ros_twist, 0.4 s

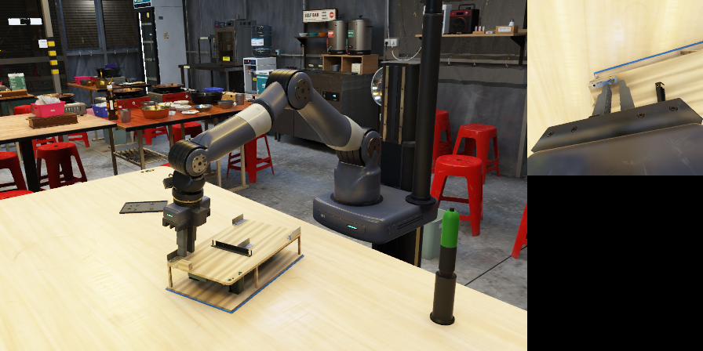R 688 27 847, 4 -13 -99, -95 -31 0, 17. Base. Camera 1184 949 1332, -60 -75 -29, -78 63 -3

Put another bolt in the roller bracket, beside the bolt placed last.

twist: {linear: {x: -0.001, y: 0.001, z: 0.012}, angular: {x: 0.00, y: 0.00, z: 0.00}}
gripper: {position: 0.017}
cmd_vel: {linear: {x: 0.000, y: 0.000}, angular: {z: 0.000}}
